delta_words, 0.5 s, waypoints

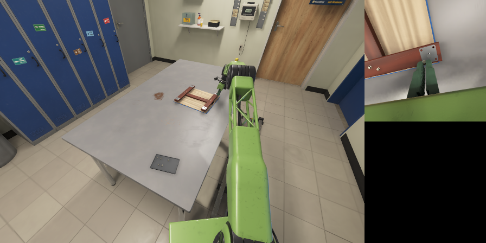R 327 719 1159, -17 98 11, 54 0 84, 6. Base. Head -5 42. Camera 748, 0 67 74, 100 0 0

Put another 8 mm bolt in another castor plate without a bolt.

R up 2 near 1 close 6 B500500500 E501500
